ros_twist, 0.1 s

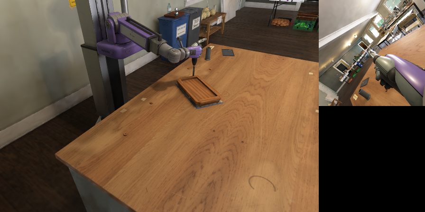R 597 131 234, -34 94 -6, 94 34 -1, 0, tips 66 95 79, 22 31 68, 5 31 71, -10 30 73, -28 42 77. Base. Camera 1160 -1100 698, -47 67 -58, 82 57 -2

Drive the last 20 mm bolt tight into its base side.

twist: {linear: {x: 0.001, y: 0.004, z: -0.005}, angular: {x: 0.00, y: 0.00, z: 0.00}}
gripper: {position: 0.000}
thumb: {thumb_x: 0.000, thumb_y: 0.000, thumb_z: 0.000}
index: {index_x: 0.000, index_y: 0.000, index_z: 0.000}
middle: {middle_x: 0.000, middle_y: 0.000, middle_z: 0.000}
ring: {ring_x: 0.000, ring_y: 0.000, ring_z: 0.000}
little: {little_x: 0.000, little_y: 0.000, little_z: 0.000}
cmd_vel: {linear: {x: 0.000, y: 0.000}, angular: {z: 0.00}}
